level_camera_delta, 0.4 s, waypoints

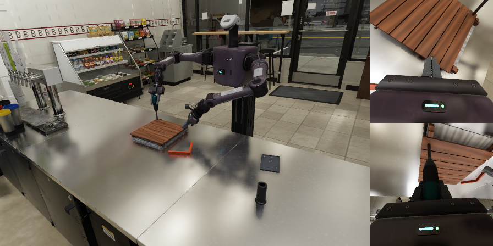R -258 566 1613, -17 82 -55, 95 0 -30, 36. L -48 681 1427, -65 73 20, 14 -15 98, 2. Base. Camera 751, -2 42 91, 100 6 0

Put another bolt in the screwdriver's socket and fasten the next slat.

R499506501500500501490 L429498554490513518499 B500500500
